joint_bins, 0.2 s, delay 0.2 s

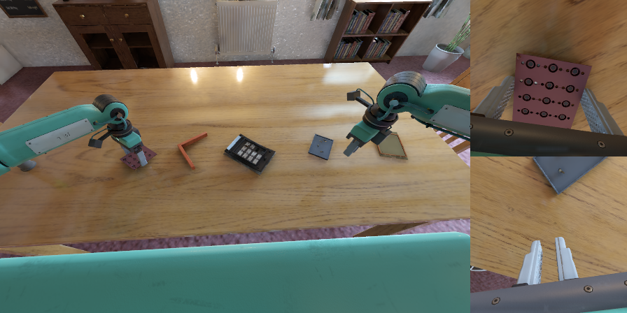R joints 93 77 -96 122 -91 87 13, 455 -388 133, 0 0 -100, 53 -85 0, 18. L joints 70 57 -82 100 -100 90 5, 548 355 23, -13 6 -99, 61 80 -3, 86. Torso joints 561. Base. Head -3 54. Camera 127 -4 582, 58 -3 -81, -5 -100 0

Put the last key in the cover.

128 128 128 128 128 128 128 41 131 130 131 132 130 132 131 187 128 128 128 128 128 128
